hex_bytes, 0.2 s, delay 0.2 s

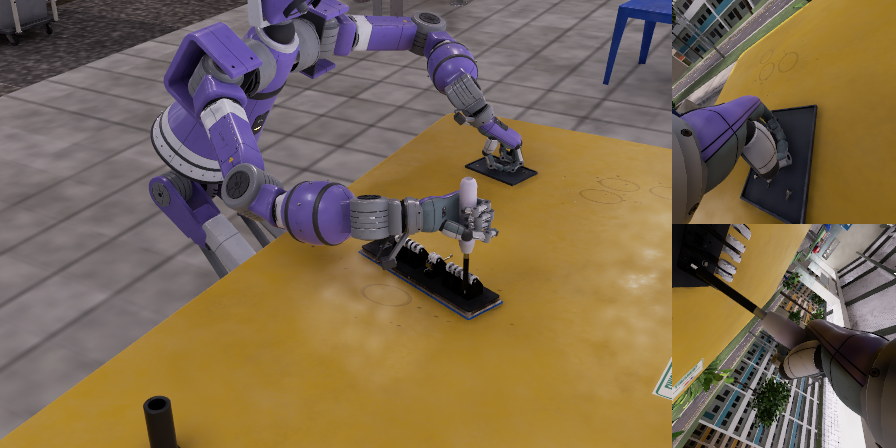R 256 721 1292, 84 2 -54, 54 1 84, 0, tips 35 65 102, 20 41 65, 5 40 64, -10 38 59. L 377 907 1906, 0 100 0, -97 0 25, 0, tips 18 -41 105, 19 -54 107, 7 -45 63, -10 -43 56. Base. Camera 905, -2 48 88, 100 3 0

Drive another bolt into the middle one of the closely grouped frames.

81D80D80E800800800FFF800800800800800800800800800800800800800800800800800800FFF80080080080C80F7F7800800800800800800800800800
